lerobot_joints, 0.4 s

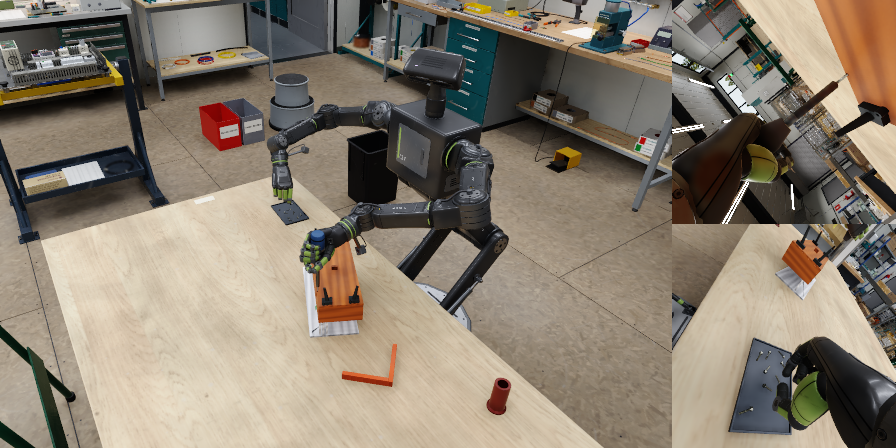R joints 27 70 -33 100 104 -64 -58, 414 -323 45, 1 3 -100, 35 94 3, 2, tips 18 35 107, 18 59 108, 6 44 74, -10 40 66, -21 39 60. L joints 99 47 -112 101 6 -60 9, 661 289 243, 69 71 -12, -69 70 16, 0, tips 15 -43 124, 17 -53 123, 6 -42 80, -10 -38 77, -22 -37 74. Torso joints 354. Base. Camera 1193 1204 1103, -45 -69 -56, -84 54 2
{"right_j1.pos": 26.5, "right_j2.pos": 70.4, "right_j3.pos": -33.4, "right_j4.pos": 99.9, "right_j5.pos": 104.0, "right_j6.pos": -64.2, "right_j7.pos": -57.6, "right_grip.pos": 2, "right_thumb_x.pos": 17.6, "right_thumb_y.pos": 34.7, "right_thumb_z.pos": 106.7, "right_index_x.pos": 18.4, "right_index_y.pos": 59.4, "right_index_z.pos": 107.9, "right_middle_x.pos": 6.0, "right_middle_y.pos": 43.5, "right_middle_z.pos": 74.3, "right_ring_x.pos": -10.1, "right_ring_y.pos": 40.0, "right_ring_z.pos": 65.9, "right_little_x.pos": -21.4, "right_little_y.pos": 38.6, "right_little_z.pos": 59.9, "left_j1.pos": 98.7, "left_j2.pos": 46.7, "left_j3.pos": -111.7, "left_j4.pos": 101.3, "left_j5.pos": 6.0, "left_j6.pos": -59.6, "left_j7.pos": 9.3, "left_grip.pos": 0, "left_thumb_x.pos": 15.5, "left_thumb_y.pos": -43.4, "left_thumb_z.pos": 123.7, "left_index_x.pos": 16.7, "left_index_y.pos": -53.2, "left_index_z.pos": 123.4, "left_middle_x.pos": 5.8, "left_middle_y.pos": -42.0, "left_middle_z.pos": 79.6, "left_ring_x.pos": -9.7, "left_ring_y.pos": -38.2, "left_ring_z.pos": 76.6, "left_little_x.pos": -22.4, "left_little_y.pos": -36.6, "left_little_z.pos": 74.3, "t1.pos": 353.7, "forward.pos": 0.0, "left.pos": 0.0, "turn_left.pos": 0.0}

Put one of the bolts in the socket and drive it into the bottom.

{"right_j1.pos": 26.5, "right_j2.pos": 70.5, "right_j3.pos": -33.4, "right_j4.pos": 100.0, "right_j5.pos": 104.0, "right_j6.pos": -64.1, "right_j7.pos": -57.6, "right_grip.pos": 1, "right_thumb_x.pos": 17.9, "right_thumb_y.pos": 35.5, "right_thumb_z.pos": 106.4, "right_index_x.pos": 18.3, "right_index_y.pos": 59.4, "right_index_z.pos": 107.9, "right_middle_x.pos": 6.0, "right_middle_y.pos": 43.6, "right_middle_z.pos": 74.5, "right_ring_x.pos": -9.5, "right_ring_y.pos": 40.3, "right_ring_z.pos": 65.0, "right_little_x.pos": -21.2, "right_little_y.pos": 38.6, "right_little_z.pos": 60.0, "left_j1.pos": 98.9, "left_j2.pos": 46.8, "left_j3.pos": -111.5, "left_j4.pos": 101.4, "left_j5.pos": 6.4, "left_j6.pos": -59.6, "left_j7.pos": 9.1, "left_grip.pos": 0, "left_thumb_x.pos": 17.4, "left_thumb_y.pos": -56.4, "left_thumb_z.pos": 118.8, "left_index_x.pos": 18.8, "left_index_y.pos": -40.9, "left_index_z.pos": 117.8, "left_middle_x.pos": 5.9, "left_middle_y.pos": -43.3, "left_middle_z.pos": 73.9, "left_ring_x.pos": -9.7, "left_ring_y.pos": -40.5, "left_ring_z.pos": 65.8, "left_little_x.pos": -20.7, "left_little_y.pos": -38.8, "left_little_z.pos": 59.6, "t1.pos": 353.8, "forward.pos": 0.0, "left.pos": 0.1, "turn_left.pos": 0.0}
